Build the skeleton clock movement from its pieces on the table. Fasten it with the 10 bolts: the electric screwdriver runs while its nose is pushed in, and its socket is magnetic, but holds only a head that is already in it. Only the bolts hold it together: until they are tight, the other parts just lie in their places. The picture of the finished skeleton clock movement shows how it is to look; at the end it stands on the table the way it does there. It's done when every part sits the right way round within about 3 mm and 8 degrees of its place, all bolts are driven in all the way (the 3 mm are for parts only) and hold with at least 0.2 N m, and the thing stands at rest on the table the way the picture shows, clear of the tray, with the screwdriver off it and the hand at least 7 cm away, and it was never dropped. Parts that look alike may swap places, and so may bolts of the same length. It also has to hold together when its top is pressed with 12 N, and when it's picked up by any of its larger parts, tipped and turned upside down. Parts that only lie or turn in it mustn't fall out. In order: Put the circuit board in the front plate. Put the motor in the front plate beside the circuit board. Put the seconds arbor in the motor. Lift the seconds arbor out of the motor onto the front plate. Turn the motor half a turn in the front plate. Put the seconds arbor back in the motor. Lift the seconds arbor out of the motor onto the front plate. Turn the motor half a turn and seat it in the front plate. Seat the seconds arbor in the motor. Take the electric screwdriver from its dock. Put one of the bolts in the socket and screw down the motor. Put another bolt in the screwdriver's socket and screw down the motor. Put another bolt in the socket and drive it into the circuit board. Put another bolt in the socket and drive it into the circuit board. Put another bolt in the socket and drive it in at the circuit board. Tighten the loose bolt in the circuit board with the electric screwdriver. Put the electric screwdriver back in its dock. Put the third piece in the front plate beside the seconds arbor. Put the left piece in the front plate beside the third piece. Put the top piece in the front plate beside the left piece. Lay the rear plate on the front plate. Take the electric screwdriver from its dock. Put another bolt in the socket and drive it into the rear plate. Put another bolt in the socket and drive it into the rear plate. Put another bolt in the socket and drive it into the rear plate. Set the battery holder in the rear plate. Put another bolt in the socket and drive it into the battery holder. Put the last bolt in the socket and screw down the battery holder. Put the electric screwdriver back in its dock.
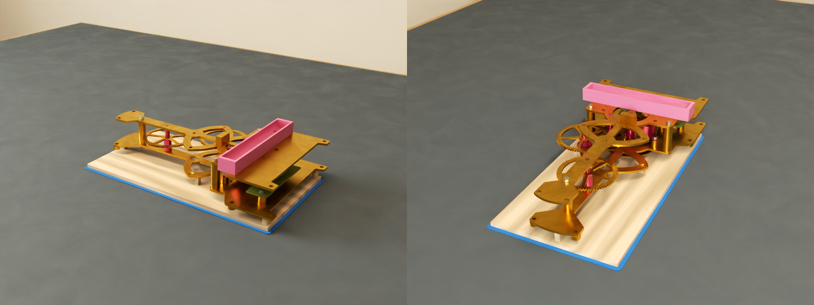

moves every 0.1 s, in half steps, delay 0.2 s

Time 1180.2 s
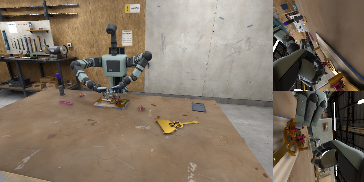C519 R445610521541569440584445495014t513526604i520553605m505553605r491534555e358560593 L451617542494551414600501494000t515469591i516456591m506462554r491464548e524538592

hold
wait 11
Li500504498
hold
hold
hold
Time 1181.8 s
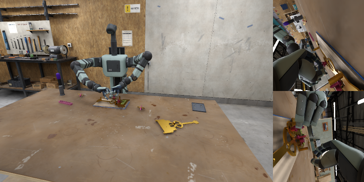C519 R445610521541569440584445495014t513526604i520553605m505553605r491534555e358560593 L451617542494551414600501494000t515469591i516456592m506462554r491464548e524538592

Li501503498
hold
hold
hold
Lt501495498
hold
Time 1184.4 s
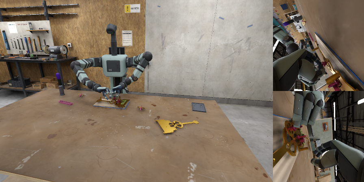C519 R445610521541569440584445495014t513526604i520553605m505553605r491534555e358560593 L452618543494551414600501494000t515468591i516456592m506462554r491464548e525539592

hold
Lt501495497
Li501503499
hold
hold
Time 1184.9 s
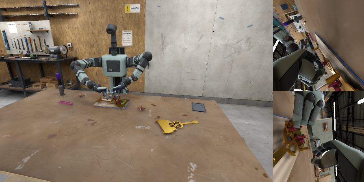C519 R445610521541569440584445495014t513526604i520553605m505553605r491534555e358560593 L452618543494551414600501494000t515468591i516456592m506462554r491464548e525539592

Li500504498
hold
hold
Lt499498499i501504497
hold
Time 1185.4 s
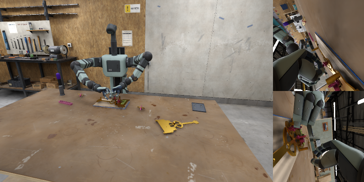C519 R445610521541569440584445495014t513526604i520553605m505553605r491534555e358560593 L452618543494551414600501494000t516466589i516457592m506462554r491464548e525539592

hold
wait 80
L499498504
L500494508
L502490516
L502486521
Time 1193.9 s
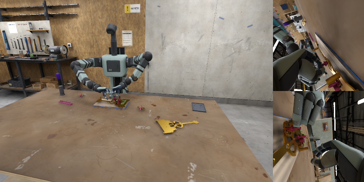C519 R445610521541569440584445495014t513526604i520553605m505553605r491534555e358560593 L452618543494551414600501494000t515466589i516457591m506462554r491464548e525539592

L500480523
L500476520
L500474520
L500474520
L500478517
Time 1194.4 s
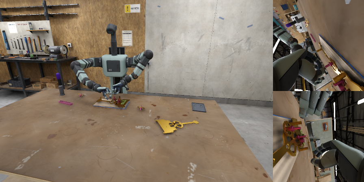C519 R445610521541569440584445495014t513526604i520553605m505553605r491534555e358560593 L452613548494551414600501494000t515466589i516457591m506462554r491464548e527534595

hold
hold
hold
hold
L500498503
hold
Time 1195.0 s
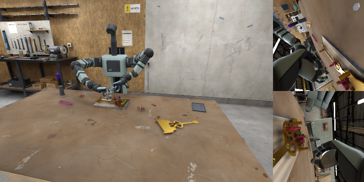C519 R445610521541569440584445495014t513526604i520553605m505553605r491534555e358560593 L453610550495551414600501494000t515466589i516457591m506462554r491464548e528532597

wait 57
L499498501
R497502500504502499500 L499496499510502498500t499500500i500500499m500500502r500501502
R494504497510504496500 L500494494523506497500t499505501i499494500m500502504r500501504
R490506496515508493500 L500492489537508494500t499508502i498490501m500500505r500501505
R489508495520510491500 L497492486548510491500t500508501i499491500m500500503r500500505
R489510492524512490500 L497490483554510490500i499494500m500500502r500501504
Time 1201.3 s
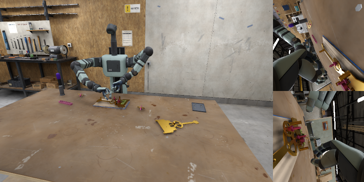C519 R444611520541571442582444490014t513526604i520553605m505553605r491534555e358561593 L453610549493560421600500491000t515469590i516454591m506464557r491465551e524524600

R488514489524512490500 L498490482555510489500t500502500m500500504
R488514489524512490500 L498490482558512489500
R488512489524512490500 L498492482558512489500
R488514489525512491500 L497492483558512489500
R488516489525510491500 L497496486555512492500
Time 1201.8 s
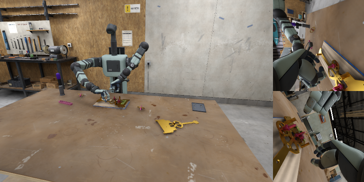C519 R441615517543578454574441469014t513526604i520553605m505553605r491534555e358564593 L452608545495592461598497480008t515475591i515446591m506463562r491466556e514519598

R489512492520508491500 L497508489542510493500
R491508495515508493500 L498520493528506494500
R491506497511506494500 L499526499514504497500
R494502500508504497500 L499524501
L500514503
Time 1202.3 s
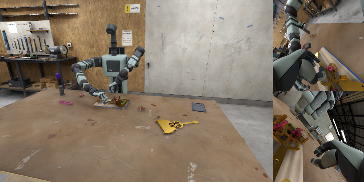C519 R438619515546582467566443451014t513526604i520553605m505553605r491534555e359566593 L451612543501600499596499471008t514475591i515446591m506463562r491466556e506530589

hold
hold
hold
hold
hold
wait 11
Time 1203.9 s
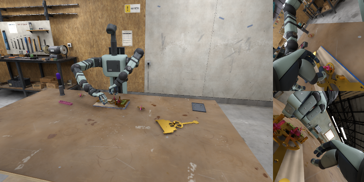C519 R438619515546583468565444449014t513526604i520553605m505553605r491534555e359566593 L451614543500600499596499471008t514475591i515446591m506463562r491466556e506531589

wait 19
L500502503
L500506503500498500500
L501512504
L503518503
L503522503
L501522501
L500516503
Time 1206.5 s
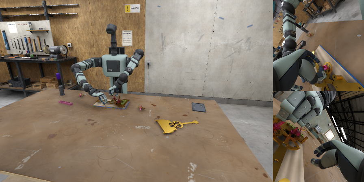C519 R438619515546583468565444449014t513526604i520553605m505553605r491534555e359566593 L452618543500600499596499471008t514475591i515446591m506463562r491466556e505533588

L500506503
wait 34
Lt500499500i500501500
Lt500495500i500504500
Li500505500
Lt500497500i501505500
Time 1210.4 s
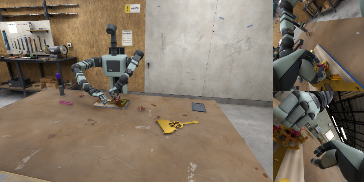C519 R438619515546583468565444449014t513526604i520553605m505553605r491534555e359566593 L452620543500600499596499471006t514473591i515447592m506463562r491466556e505534587

Lt500498500i501505500
Li501505500
Lt500497500i500505500
Lt500501500i500503500
Lt500499498i500502498m500500499r500500499
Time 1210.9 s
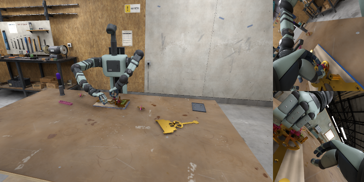C519 R438619515546583468565444449014t513526604i520553605m505553605r491534555e359566593 L452620543500600499596499471000t514470591i516454592m506463562r491466556e505534587

Lt501497497i501502497m500500497r500500497
Lt501495498i501504498
Lm500500497r500500497
Lm500500497r500500498
Lr500500498
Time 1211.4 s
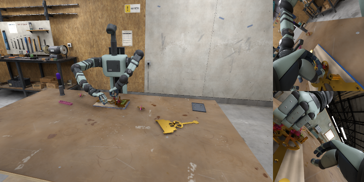C519 R438619515546583468565444449014t513526604i520553605m505553605r491534555e359566593 L452620543500600499596499471000t515467589i516458590m506463559r491466553e505534587

Lt500497499i500503499m500500497r500500498
Lr500499498
Lm500500498
Lr500499499
Lt500496499r500499499
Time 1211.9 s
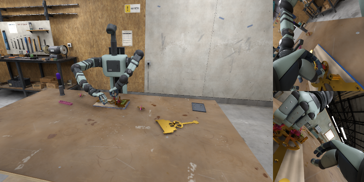C519 R438619515546583468565444449014t513526604i520553605m505553605r491534555e359566593 L452620543500600499596499471000t515467590i516458591m506463555r491465549e505534587

Lr500499499
hold
Li501504498
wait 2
Lm500500499
hold
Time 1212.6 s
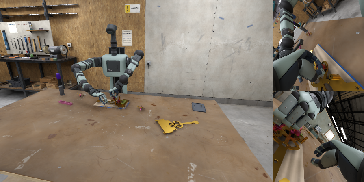C519 R438619515546583468565444449014t513526604i520553605m505553605r491534555e359566593 L452620543500600499596499471000t515467590i517458591m506463554r491464548e505534587

hold
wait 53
Li500503498m500500501
Lt500500499i500498499m500500503r500501502
Lt500506500i499491500m499500505r500501505
Lt500508501i498489500m499500505
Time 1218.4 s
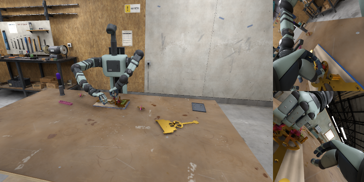C519 R438619515546583468565444449014t513526604i520553605m505553605r491534555e359566593 L452620543500600499596499471000t515467590i516457591m506463555r491465549e505534587

Lt500507501m500500505r500501505
Lm500500502
Lm500500502
hold
hold
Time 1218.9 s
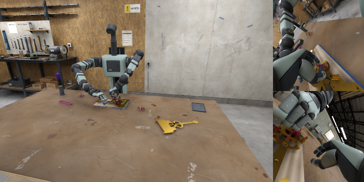C519 R438619515546583468565444449014t513526604i520553605m505553605r491534555e359566593 L452620543500600499596499471008t515475591i515446591m505463562r491466556e505534587

Lm500500501
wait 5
L499498499
L497498497
L497500494
L497500494
L497498497
hold
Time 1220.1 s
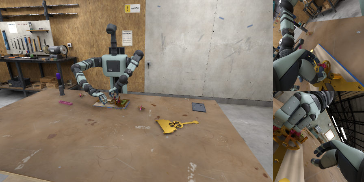C519 R438619515546583468565444449014t513526604i520553605m505553605r491534555e359566593 L451620542500600499596499471008t515475591i515446591m505463562r491466556e504535586

hold
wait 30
L500500503
L503500508
L504500513
hold
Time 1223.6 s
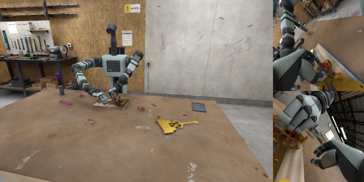C519 R438619515546583468565444449014t513526604i520553605m505553605r491534555e359566593 L451620542500600499596499471008t515475591i515446591m505463562r491466556e504535587

hold
hold
hold
hold
hold
hold
L500498503
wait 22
L501498504
L503498506
hold
